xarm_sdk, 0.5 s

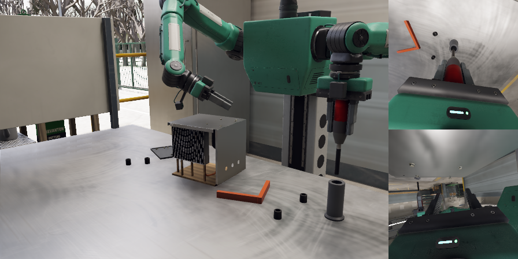R 508 86 242, -51 70 -50, -79 -61 -4, 60. L 545 487 234, 1 -1 -100, -9 100 -1, 34. Camera 1343 864 438, -64 -73 -24, -75 67 -3
right.set_servo_cartesian([507.9, 86.2, 241.9, -175.1, 60.0, -48.0])
right.set_gripper_position(464)
left.set_servo_cartesian([545.3, 487.1, 233.6, -179.6, 0.6, -174.7])
left.set_gripper_position(264)

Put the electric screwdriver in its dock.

right.set_servo_cartesian([507.9, 86.2, 242.0, -175.1, 60.0, -48.0])
left.set_servo_cartesian([543.0, 487.7, 194.6, -180.0, 0.6, -175.3])
left.set_gripper_position(186)
